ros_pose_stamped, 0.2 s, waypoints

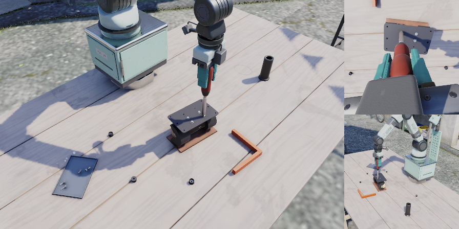R 449 -50 258, 0 0 -100, 14 -99 0, 34. Camera 879 -612 814, -51 49 -71, 70 71 -1
pose: {position: {x: 0.4487, y: -0.0505, z: 0.2582}, orientation: {x: 0.998, y: 0.070, z: 0.002, w: 0.000}}
gripper: {position: 0.0341}

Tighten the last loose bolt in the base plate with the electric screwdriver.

pose: {position: {x: 0.4483, y: -0.0499, z: 0.2562}, orientation: {x: 0.998, y: 0.070, z: 0.000, w: -0.003}}
gripper: {position: 0.0000}
